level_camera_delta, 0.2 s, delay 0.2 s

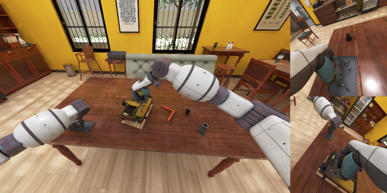R -26 402 473, 5 100 4, -97 4 26, 23, tips 21 31 152, 33 74 154, 8 74 154. L -506 642 437, 1 98 18, 92 -8 38, 0, tips 24 -50 133, 28 -67 135, 9 -56 79. Base. Head 0 38. Camera 662, 0 62 79, 100 0 0

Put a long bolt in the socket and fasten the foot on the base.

R500498500500500500485t502521495i498489496m500492496 L509475507506516499501t501496499i501503498m500500500 B500500500 E499501
